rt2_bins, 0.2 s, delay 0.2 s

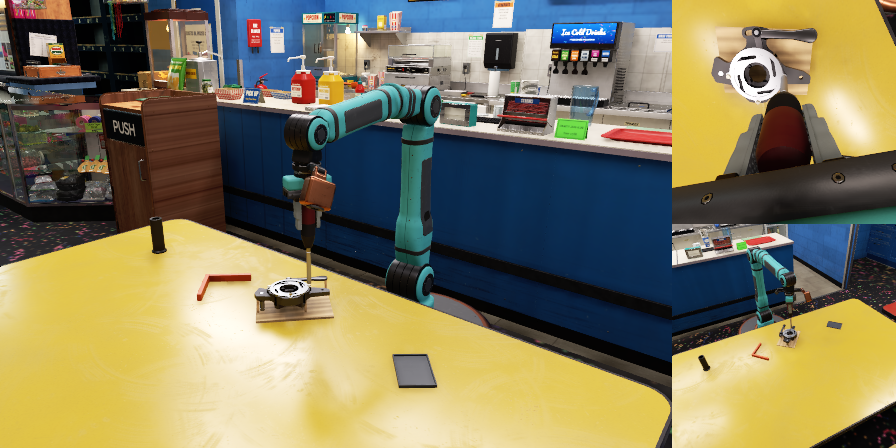R 598 -106 995, 1 1 -100, -74 67 0, 37. Base. Camera 1694 491 1424, -85 -41 -33, -43 90 0

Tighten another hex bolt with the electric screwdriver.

0 153 122 127 128 128 128 193 128 128 128
